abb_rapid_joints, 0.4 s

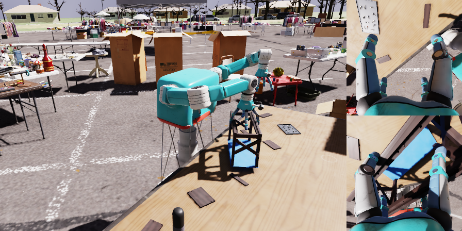R joints 97 51 -70 101 -77 94 43, 453 -148 209, 0 0 -100, -88 -47 0, 122, tips 0 -68 124, 80 0 121, 0 68 124, -80 0 121. L joints 94 80 -59 116 -66 103 -29, 385 290 280, 0 0 -100, 0 -100 0, 126, tips 0 73 123, 73 0 123, 0 -73 123, -73 0 123. Torso joints 348. Base. Camera 850 -1279 722, -56 74 -38, 80 60 -2
T_ROB_R: MoveAbsJ [97.2,51.3,-70.5,100.7,-77.0,94.4,42.8], vmax, fine, tool0;
T_ROB_R: g_MoveTo 121.8;
T_ROB_R: Set_thumb [0.0,-67.7,123.7];
T_ROB_R: Set_index [80.1,0.0,120.5];
T_ROB_R: Set_middle [0.0,67.6,123.8];
T_ROB_R: Set_ring [-80.1,0.0,120.5];
T_ROB_L: MoveAbsJ [93.8,79.5,-58.7,115.5,-65.8,103.3,-28.6], vmax, fine, tool0;
T_ROB_L: g_MoveTo 126.1;
T_ROB_L: Set_thumb [0.0,72.7,123.1];
T_ROB_L: Set_index [72.8,0.0,123.1];
T_ROB_L: Set_middle [0.0,-72.8,123.1];
T_ROB_L: Set_ring [-72.8,0.0,123.1];
Set_torso [348.5];
Set_base [0.0,0.0,0.0];

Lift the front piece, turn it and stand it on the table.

T_ROB_R: MoveAbsJ [97.9,54.5,-70.4,110.2,-74.6,92.5,66.3], vmax, fine, tool0;
T_ROB_R: g_MoveTo 107.2;
T_ROB_R: Set_thumb [0.0,-39.6,126.5];
T_ROB_R: Set_index [84.0,0.0,117.6];
T_ROB_R: Set_middle [0.0,27.2,125.6];
T_ROB_R: Set_ring [-84.0,0.0,117.6];
T_ROB_L: MoveAbsJ [93.8,79.5,-58.7,115.6,-65.9,103.2,-28.6], vmax, fine, tool0;
Set_base [0.1,0.0,0.0];
